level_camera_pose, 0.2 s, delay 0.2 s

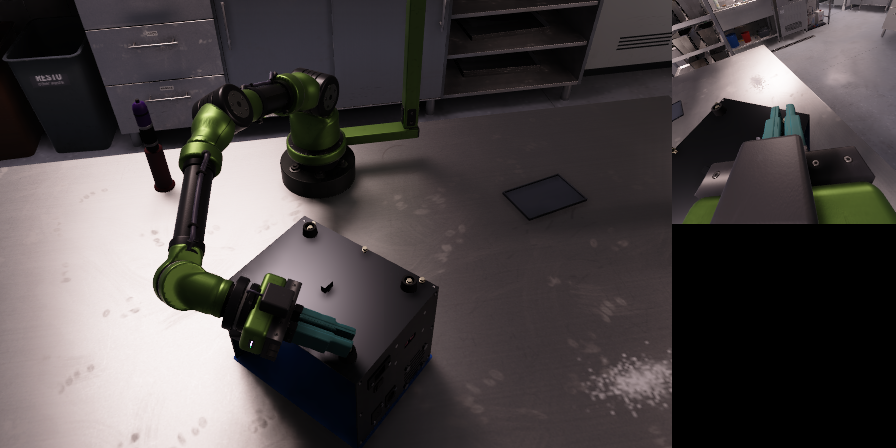R -16 613 429, 93 30 -21, -22 0 -98, 8. Camera 1587, -3 69 72, 100 4 0
R496653357593530479478500402008

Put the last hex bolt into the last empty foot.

R496653357593530479478500402028
